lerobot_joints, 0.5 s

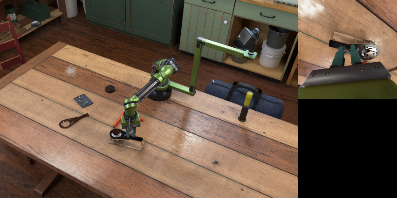R joints -43 53 -58 79 17 89 97, 487 84 98, -5 -1 -100, 63 -77 -2, 23. Camera 1486 705 1348, -67 -35 -65, -49 87 3
{"j1.pos": -43.0, "j2.pos": 53.0, "j3.pos": -57.7, "j4.pos": 78.8, "j5.pos": 17.4, "j6.pos": 89.2, "j7.pos": 97.2, "grip.pos": 24}

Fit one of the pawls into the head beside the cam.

{"j1.pos": -33.5, "j2.pos": 52.6, "j3.pos": -49.3, "j4.pos": 71.5, "j5.pos": 8.0, "j6.pos": 93.6, "j7.pos": 67.6, "grip.pos": 0}
